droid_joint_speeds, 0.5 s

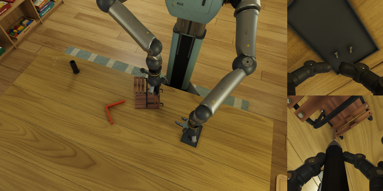R joints 99 18 -117 101 -59 5 3, 495 -42 207, -1 10 -99, -98 19 2, 22, tips 0 -22 144, 23 77 145, 0 18 145, -23 78 145. L joints 66 20 -91 48 -68 -10 -19, 613 206 35, -1 -1 -100, 71 70 -1, 9, tips 0 14 129, 23 -102 129, 0 -12 131, -23 -96 135. Torso joints 838. Base. Camera 1106 123 1143, -50 -20 -85, -37 93 0

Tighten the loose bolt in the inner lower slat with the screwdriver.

[0.01, 0.00, 0.01, 0.00, -0.01, 0.01, 0.01, 0.95, 0.000, 0.000, 0.000, 0.000, 0.000, 0.000, 0.000, 0.000, 0.000, 0.000, 0.000, 0.000, 0.00, 0.00, 0.00, 0.01, 0.00, 0.00, 0.00, 0.93, 0.000, 0.000, 0.000, 0.000, 0.000, 0.000, 0.000, 0.000, 0.000, 0.000, 0.000, 0.000, 0.000, 0.000, 0.000, 0.000]
